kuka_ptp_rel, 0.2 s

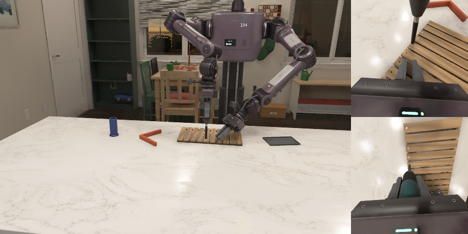R joints 99 20 -123 77 -62 14 59, 550 -133 910, -1 0 -100, -100 0 1, 33. L joints 64 22 -117 78 3 -7 -105, 519 -72 789, 39 -67 -63, -87 -50 0, 12. Torso joints 785. Base. Camera 1772 -85 1273, -94 -15 -30, -16 99 0

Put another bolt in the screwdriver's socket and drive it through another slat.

R: PTP_REL {A1 -0.15, A2 0.39, A3 0.05, A4 0.63, A5 0.35, A6 -0.58, A7 0.27}
R: GRIP(0.0)
L: GRIP(11.8)
